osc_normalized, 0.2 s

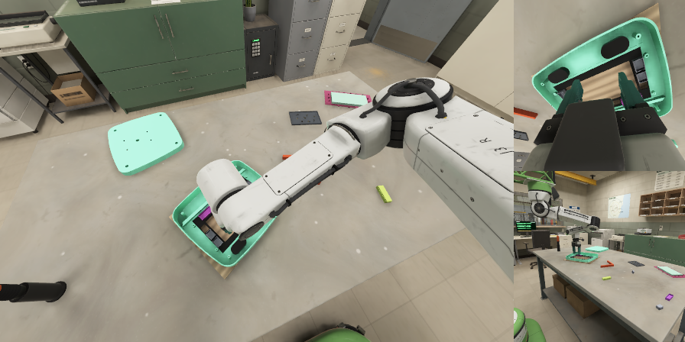R 679 162 842, 1 -6 -100, -22 97 -6, 68. Base. Head -20 56. Camera 509 171 1343, 52 -19 -83, -34 -94 0

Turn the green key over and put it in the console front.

[-0.023, -0.258, -0.002, -0.096, -0.005, -0.265, -0.73, 0.000, 0.000, 0.000, 0.000, 0.000]
